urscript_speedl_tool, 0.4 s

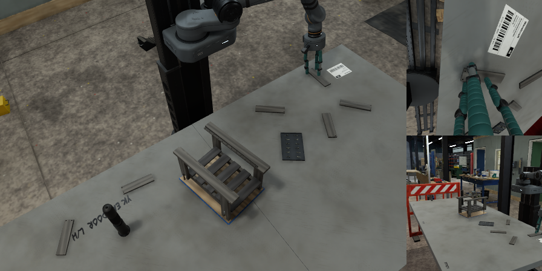R 479 1223 1304, 12 97 -21, 99 -12 -1, 54. Base. Camera 1242, -7 80 60, 100 8 0

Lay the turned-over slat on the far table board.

speedl(in_tool([-0.006, 0.003, -0.025, 0.01, 0.00, 0.05]), a=5)
rq_move(135)
set_base([0.000, 0.000, 0.000])
